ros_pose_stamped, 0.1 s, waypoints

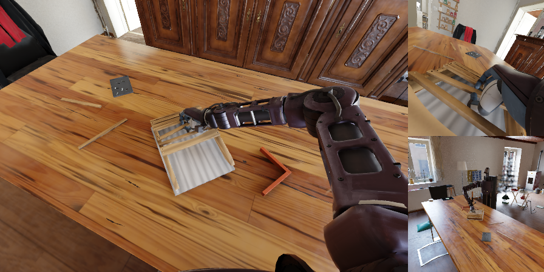R 566 41 61, 1 47 -88, 84 47 26, 5, tips 15 26 90, 15 50 92, 5 37 53, -8 36 47, -18 36 43. Base. Head -4 53. Camera 126 -7 584, 60 -4 -80, -7 -100 0
pose: {position: {x: 0.5665, y: 0.0412, z: 0.0612}, orientation: {x: -0.468, y: -0.850, z: -0.213, w: 0.114}}
gripper: {position: 0.0049}
thumb: {thumb_x: 0.0149, thumb_y: 0.0263, thumb_z: 0.0900}
index: {index_x: 0.0150, index_y: 0.0502, index_z: 0.0920}
middle: {middle_x: 0.0053, middle_y: 0.0374, middle_z: 0.0531}
ring: {ring_x: -0.0084, ring_y: 0.0360, ring_z: 0.0473}
little: {little_x: -0.0181, little_y: 0.0355, little_z: 0.0429}
base: {forward: 0.0000, left: 0.0000, turn_left: 0.000}
head: {pan: -0.070, tilt: 0.926}

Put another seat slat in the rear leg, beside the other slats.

pose: {position: {x: 0.5661, y: 0.0412, z: 0.0606}, orientation: {x: -0.468, y: -0.850, z: -0.214, w: 0.113}}
gripper: {position: 0.0075}
thumb: {thumb_x: 0.0149, thumb_y: 0.0226, thumb_z: 0.0907}
index: {index_x: 0.0151, index_y: 0.0516, index_z: 0.0920}
middle: {middle_x: 0.0053, middle_y: 0.0375, middle_z: 0.0530}
ring: {ring_x: -0.0089, ring_y: 0.0355, ring_z: 0.0469}
little: {little_x: -0.0177, little_y: 0.0351, little_z: 0.0429}
base: {forward: -0.0001, left: -0.0006, turn_left: 0.000}
head: {pan: -0.076, tilt: 0.926}
